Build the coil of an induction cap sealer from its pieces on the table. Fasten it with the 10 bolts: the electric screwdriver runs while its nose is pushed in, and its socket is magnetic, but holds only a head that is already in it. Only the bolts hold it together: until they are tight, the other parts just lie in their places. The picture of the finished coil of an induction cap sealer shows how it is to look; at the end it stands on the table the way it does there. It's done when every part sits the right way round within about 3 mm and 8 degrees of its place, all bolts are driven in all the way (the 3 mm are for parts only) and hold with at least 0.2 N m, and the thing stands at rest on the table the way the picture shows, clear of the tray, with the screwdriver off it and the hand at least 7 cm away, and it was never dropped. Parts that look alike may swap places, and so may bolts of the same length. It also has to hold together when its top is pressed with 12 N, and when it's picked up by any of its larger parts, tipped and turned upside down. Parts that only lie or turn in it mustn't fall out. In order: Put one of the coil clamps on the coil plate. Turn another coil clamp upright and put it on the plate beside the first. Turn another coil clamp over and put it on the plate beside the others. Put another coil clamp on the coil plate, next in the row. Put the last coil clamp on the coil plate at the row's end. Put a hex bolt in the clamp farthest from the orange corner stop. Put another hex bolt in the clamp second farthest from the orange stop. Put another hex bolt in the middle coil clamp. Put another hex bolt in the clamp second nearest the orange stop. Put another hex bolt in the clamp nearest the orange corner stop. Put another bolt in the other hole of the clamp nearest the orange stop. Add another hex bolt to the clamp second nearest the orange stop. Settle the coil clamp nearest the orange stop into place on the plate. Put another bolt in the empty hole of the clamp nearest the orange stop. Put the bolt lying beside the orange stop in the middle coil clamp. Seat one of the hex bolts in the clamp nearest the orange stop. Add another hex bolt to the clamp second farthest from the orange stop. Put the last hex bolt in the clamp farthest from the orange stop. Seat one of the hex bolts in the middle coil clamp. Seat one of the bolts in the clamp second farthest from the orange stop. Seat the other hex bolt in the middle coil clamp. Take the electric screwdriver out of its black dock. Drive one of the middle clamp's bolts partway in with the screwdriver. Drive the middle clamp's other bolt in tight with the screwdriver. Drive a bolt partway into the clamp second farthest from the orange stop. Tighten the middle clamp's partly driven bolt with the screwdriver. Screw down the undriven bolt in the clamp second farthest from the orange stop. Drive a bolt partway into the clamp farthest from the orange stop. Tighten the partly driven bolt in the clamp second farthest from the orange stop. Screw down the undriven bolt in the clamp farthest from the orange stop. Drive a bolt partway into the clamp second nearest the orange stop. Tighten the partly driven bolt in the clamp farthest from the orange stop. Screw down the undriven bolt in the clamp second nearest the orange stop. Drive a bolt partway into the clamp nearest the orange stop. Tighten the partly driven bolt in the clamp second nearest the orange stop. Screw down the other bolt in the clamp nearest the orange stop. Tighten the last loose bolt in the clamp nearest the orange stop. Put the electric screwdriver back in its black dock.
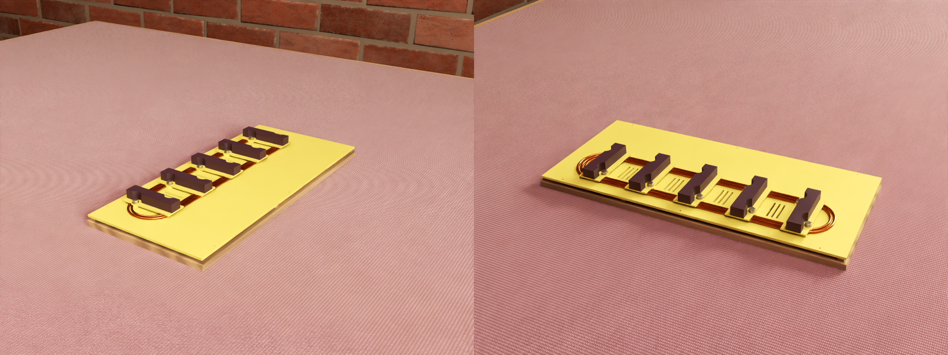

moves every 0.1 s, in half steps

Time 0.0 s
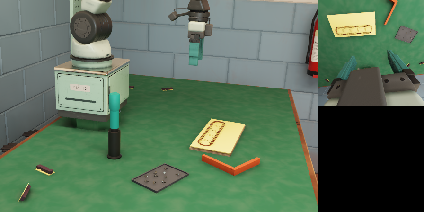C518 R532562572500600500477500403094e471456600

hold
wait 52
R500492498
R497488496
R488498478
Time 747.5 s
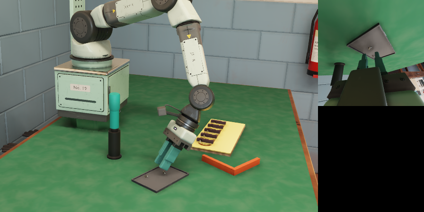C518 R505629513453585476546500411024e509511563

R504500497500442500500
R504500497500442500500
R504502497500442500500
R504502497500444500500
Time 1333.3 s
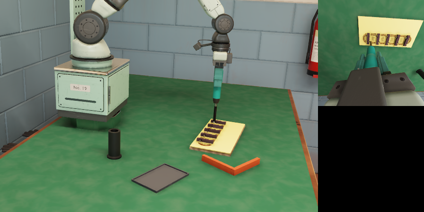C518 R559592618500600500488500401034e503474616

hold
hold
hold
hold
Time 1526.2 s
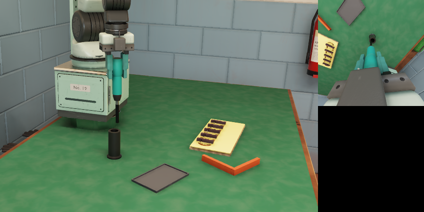C518 R469572542501600500406501466034e450452593

R494588501498502502500
R498584500
R498566500
R498544500
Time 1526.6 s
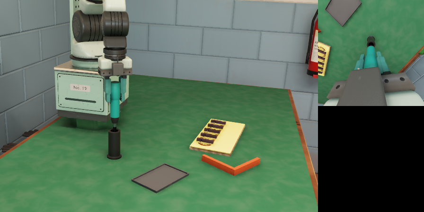C518 R468590543500600500405500467034e458459578

R498526500
R500514500
R500504500
hold
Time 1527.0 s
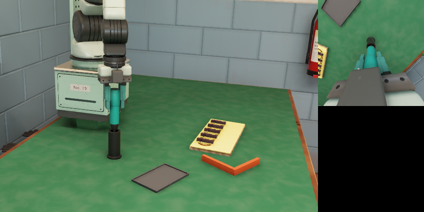C518 R468594543500600499406500467034e459461574

R500498500
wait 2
R500498500498500500500
R500500500
R500504500502500500500
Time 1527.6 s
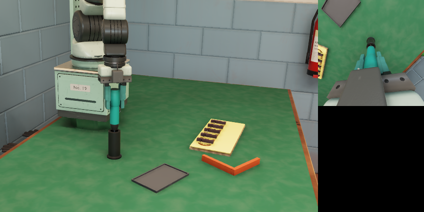C518 R468595543500600499406500467034e460461575

R498506500
R500508500
R500510500
R500510500
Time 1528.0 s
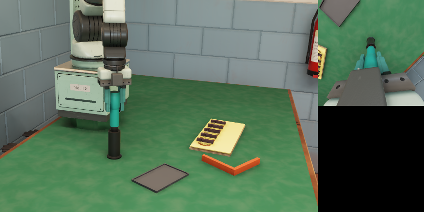C518 R468597543500600500406500467034e460462572

R500506498
R500504498
hold
hold
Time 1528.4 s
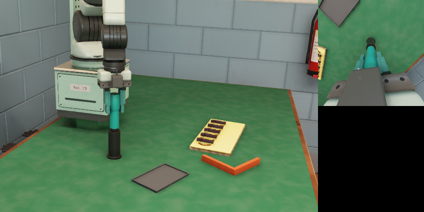C518 R468598542501600500406501467034e460463571

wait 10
R500500500500500500528
hold
hold
hold
hold
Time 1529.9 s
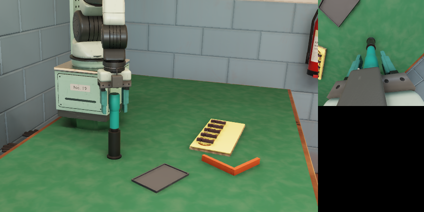C518 R468598542501600500406501467062e460463571

hold
R500496500
R500486500
R500472500
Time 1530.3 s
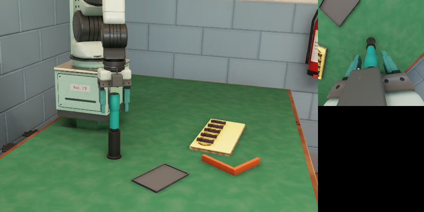C518 R468597543501600500406501467062e460462572

R500456500
R500442502
R500430500
R500424498
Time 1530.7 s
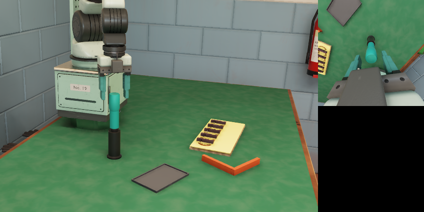C518 R468587543501600500406501467062e456456583

R498426500
R498438502
R500454500
R500472500
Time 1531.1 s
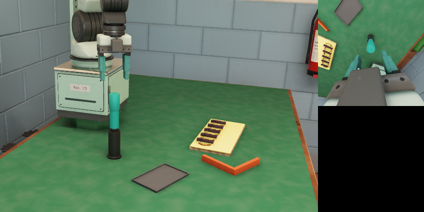C518 R468571543501600500406501467062e449452595

hold
R500498498
hold
R500500500
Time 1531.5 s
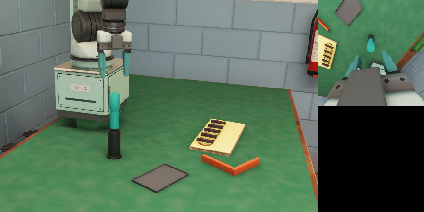C518 R468569542501600500406501467062e449451596

hold
hold
hold
hold
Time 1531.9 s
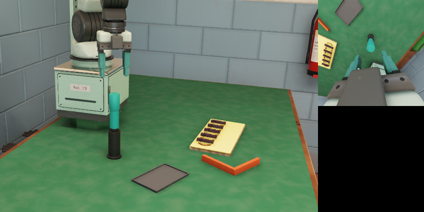C518 R468569543501600500406501467062e449451596

hold
hold
hold
hold
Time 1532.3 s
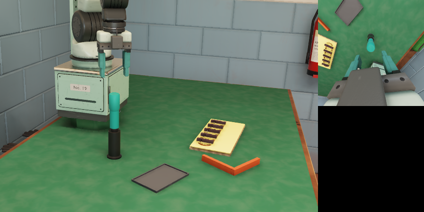C518 R468569543501600500406501467062e449451596

done
